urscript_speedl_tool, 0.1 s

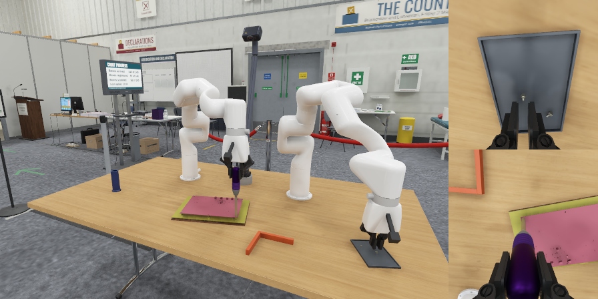R 43 330 1013, 0 100 -2, -93 1 35, 31. L 500 504 798, 1 99 10, -99 0 14, 11. Camera 547, 0 23 97, 100 1 0

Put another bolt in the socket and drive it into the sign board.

speedl(in_tool([0.000, 0.000, 0.000, 0.00, 0.00, 0.00]), a=5) # right
rq_move(255) # right
speedl(in_tool([0.007, 0.000, 0.018, 0.00, 0.00, 0.00]), a=5) # left
rq_move(223) # left
